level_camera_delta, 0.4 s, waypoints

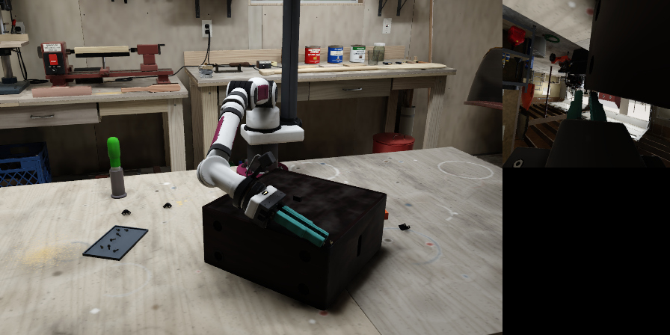R 123 400 729, 82 35 -45, 47 3 88, 11. Camera 553, 0 34 94, 100 0 0

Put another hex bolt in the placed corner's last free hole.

R498492501
